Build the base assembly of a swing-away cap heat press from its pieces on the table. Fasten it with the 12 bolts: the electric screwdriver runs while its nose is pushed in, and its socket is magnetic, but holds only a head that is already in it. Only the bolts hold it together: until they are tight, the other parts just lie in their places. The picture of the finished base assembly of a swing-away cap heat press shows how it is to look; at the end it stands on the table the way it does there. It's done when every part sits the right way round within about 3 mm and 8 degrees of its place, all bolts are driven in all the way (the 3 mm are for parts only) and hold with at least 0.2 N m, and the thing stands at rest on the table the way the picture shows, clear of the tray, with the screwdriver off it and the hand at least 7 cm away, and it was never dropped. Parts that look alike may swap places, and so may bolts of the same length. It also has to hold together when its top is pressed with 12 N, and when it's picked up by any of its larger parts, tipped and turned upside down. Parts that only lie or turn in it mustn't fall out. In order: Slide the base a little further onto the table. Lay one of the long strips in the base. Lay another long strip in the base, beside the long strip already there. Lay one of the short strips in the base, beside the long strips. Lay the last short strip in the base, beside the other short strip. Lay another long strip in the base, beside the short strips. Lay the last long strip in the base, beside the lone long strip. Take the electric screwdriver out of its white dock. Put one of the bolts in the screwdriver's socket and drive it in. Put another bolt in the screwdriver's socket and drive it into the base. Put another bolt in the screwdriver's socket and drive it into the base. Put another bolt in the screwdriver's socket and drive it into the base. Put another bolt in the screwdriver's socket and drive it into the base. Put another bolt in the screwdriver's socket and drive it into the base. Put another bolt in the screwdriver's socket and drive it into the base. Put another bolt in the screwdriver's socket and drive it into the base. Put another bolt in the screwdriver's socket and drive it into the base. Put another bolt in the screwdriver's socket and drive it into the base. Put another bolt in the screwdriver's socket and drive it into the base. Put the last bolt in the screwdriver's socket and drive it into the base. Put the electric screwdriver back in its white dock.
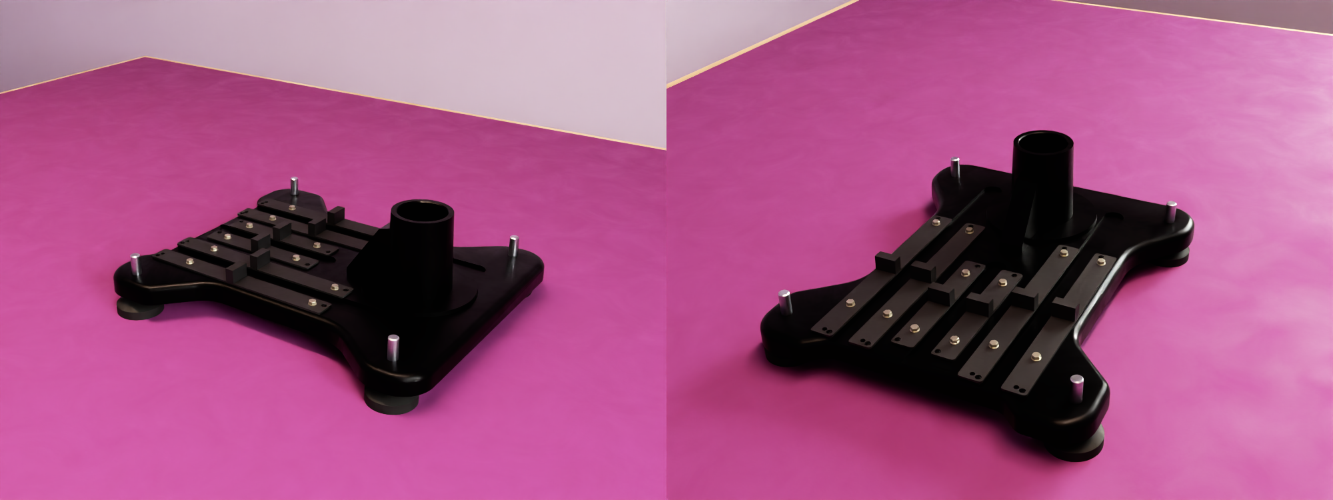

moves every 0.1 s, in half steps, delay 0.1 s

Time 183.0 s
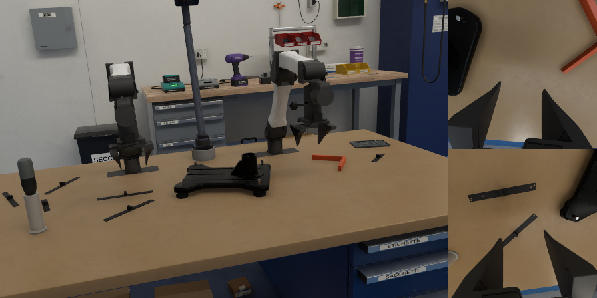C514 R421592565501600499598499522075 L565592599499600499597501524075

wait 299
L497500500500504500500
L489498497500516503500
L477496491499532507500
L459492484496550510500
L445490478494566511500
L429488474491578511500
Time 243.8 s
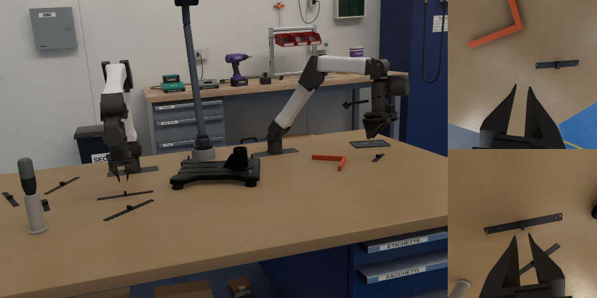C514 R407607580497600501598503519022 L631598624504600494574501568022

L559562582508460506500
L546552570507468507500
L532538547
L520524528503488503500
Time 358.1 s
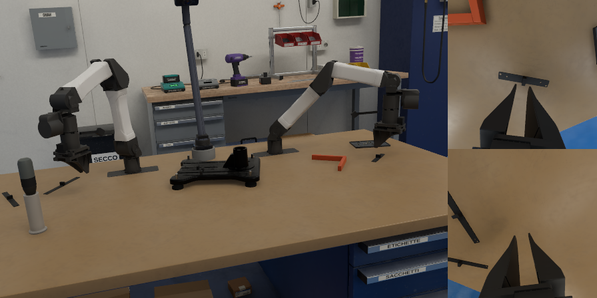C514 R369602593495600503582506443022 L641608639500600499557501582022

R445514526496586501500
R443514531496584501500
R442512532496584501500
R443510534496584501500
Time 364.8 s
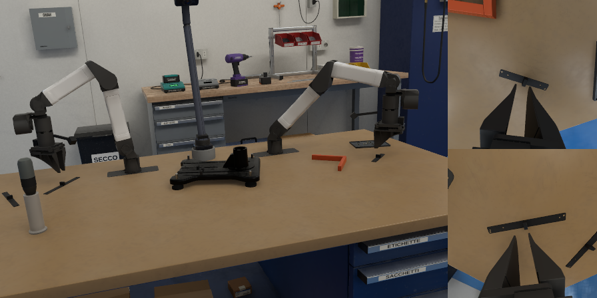C514 R341607619498600506462505407022 L640608639502600502531498595024

L506500494504410487500
L509502492503410486500
L510502493503412486500
L513502493502412484500
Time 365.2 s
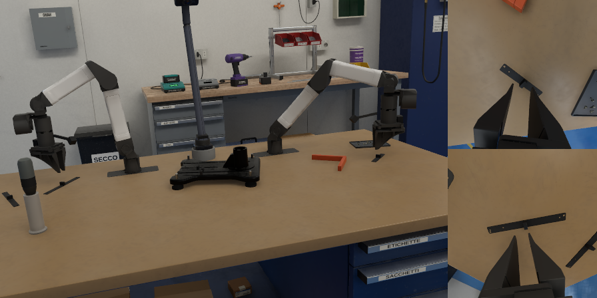C514 R341607619498600506462505407022 L640609638504600505498495600032

L517502492502412484500
L520504494500412483500
L523504495500414483500
L523504497500414480500
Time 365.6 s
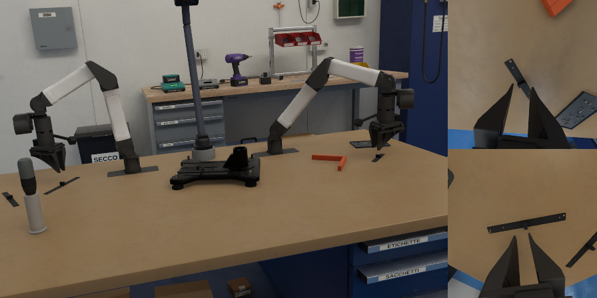C514 R341607619498600506462505407022 L641610638507599508461496592032

L527504499500416480500
L527502502500418480500
L531500503497422480500
L531500506497430480500
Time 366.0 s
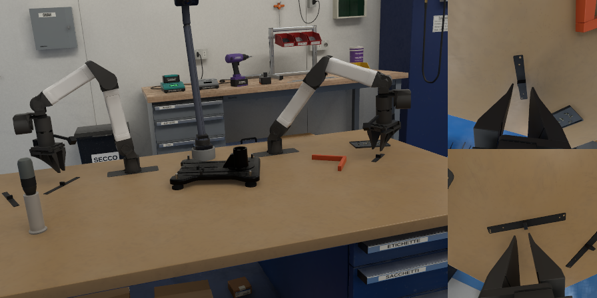C514 R341607619498600506462505407022 L643611638510599511431499572032

L528506506497446483500
L525518506497460486500
L518532504499478490500
L511540506500490494500
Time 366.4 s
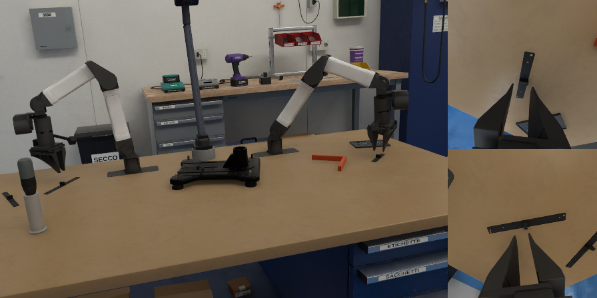C514 R341607619498600506462505407022 L644613639512598513417503556032

L504534504501498499500
L501526504
L500516503501500501500
hold
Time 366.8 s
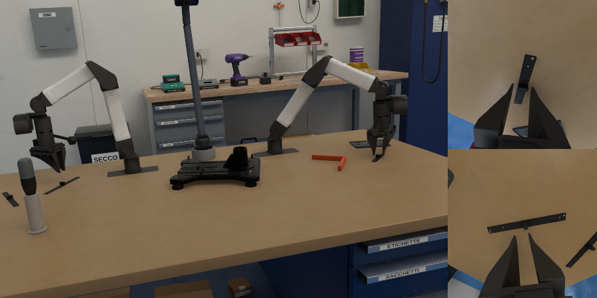C514 R341607619498600506462505407022 L644617640512598513417502555032

hold
hold
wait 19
L501502501501500499468
hold
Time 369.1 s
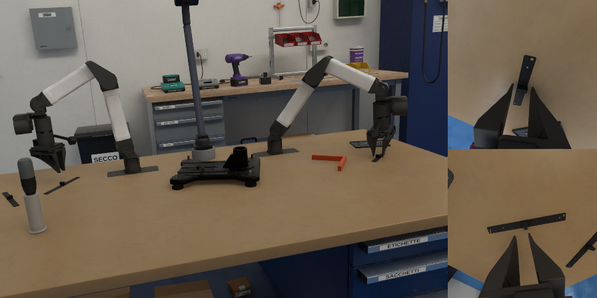C514 R341607619498600506462505407022 L644618640511598513417502555023

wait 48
L500498503
L490484507504500504500
L479462510506502509500
L470432504504508510500
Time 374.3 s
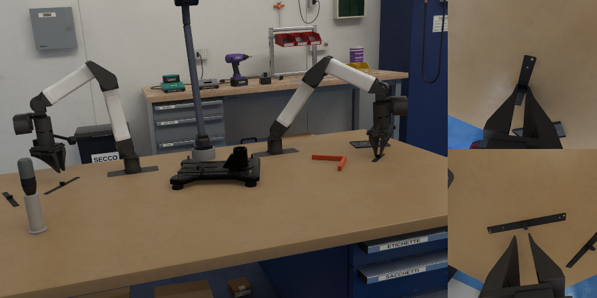C514 R341607619498600506462505407022 L644617639511598514417502555016

L462406495503514511500
L458384483501520507500
L454370470499528504500
L449366466497532500500
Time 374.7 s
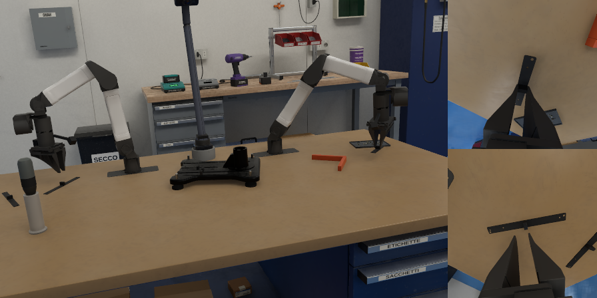C514 R341607619498600506462505407022 L642601636513598512421503561016

L448374461496540499500
L437402444496554499500
L424436426497568500500
L409464410499580504500
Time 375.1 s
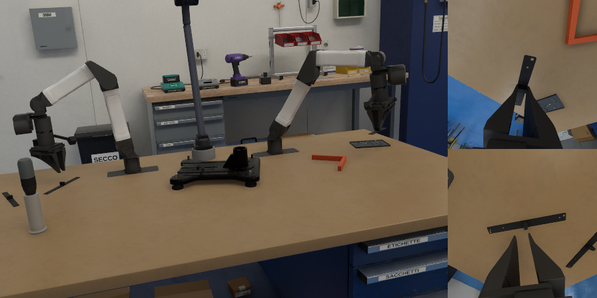C514 R341607619498600506462505407022 L637586629519598507432508573016

L402480403499586504500
L397488402500586503500
L395492404500588503500
L392494407500586503500
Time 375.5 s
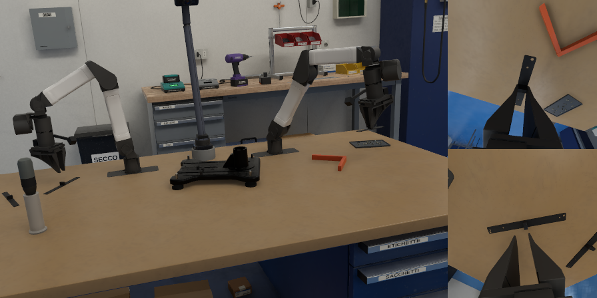C514 R341607619498600506462505407022 L623583614519598500466507594016

L390496414500586503500
L387492423501586501500
L382488431501586501500
L382486440501586501500
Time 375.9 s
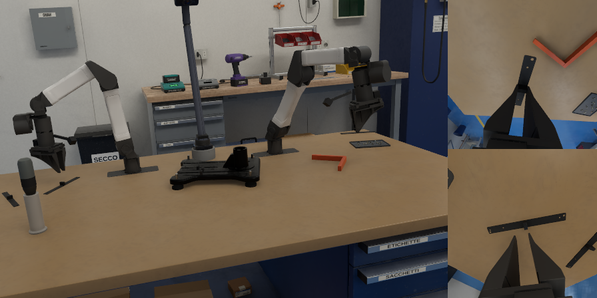C514 R341607619498600506462505407022 L606583601517598493506506600016

L380486447501586501500
L379490454501586501500
L377494461501586501500
L376496468503588500500
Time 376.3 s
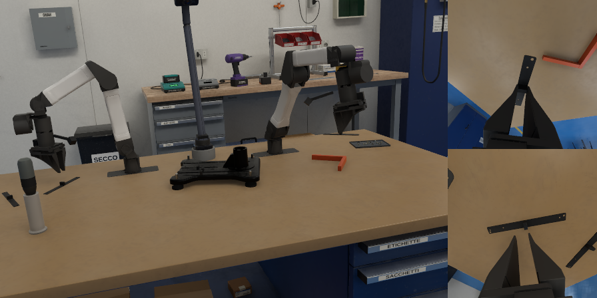C514 R341607619498600506462505407022 L588581592513598487545506589016

L373496474503588500500
L373496479500588500500
L371494483500586500500
L374492489500586500500
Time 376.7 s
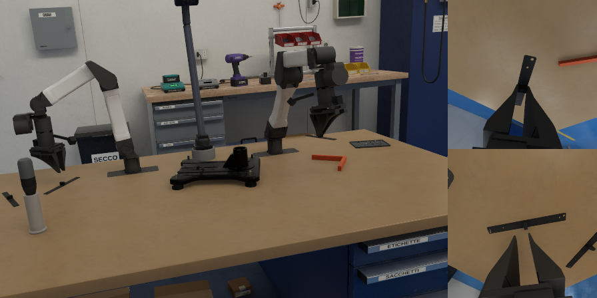C514 R341607619498600506462505407022 L568581587507598484577505563016

L376492491499586499500
L377492498497586500500
L375494508499586499500
L375492513497586500500
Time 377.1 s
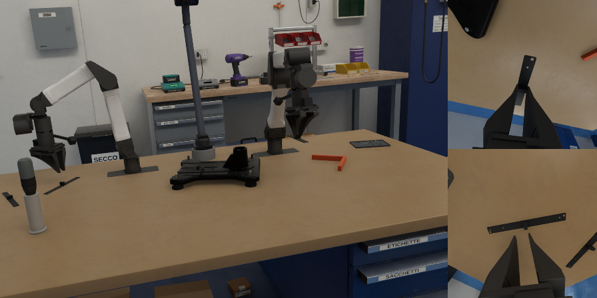C514 R341607619498600506462505407022 L549580585500598482596505527016

L374490517497588500500
L375490522497586500500
L378490527497586500500
L384488533497586500500
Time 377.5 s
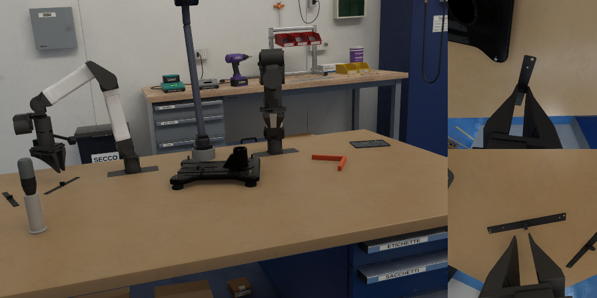C514 R341607619498600506462505407022 L527579588493598482598504481016

L388488537497586500500
L391488540494586500500
L392490544494586500500
L391492549494586500500
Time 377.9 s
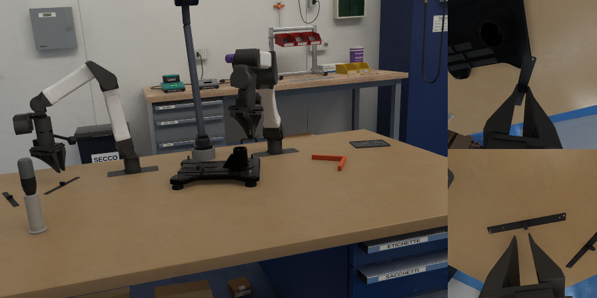C514 R341607619498600506462505407022 L509578593486598484582503443016

L389492556496586501500
L391492560494588503500
L392492564494586503500
L393492566493586504500
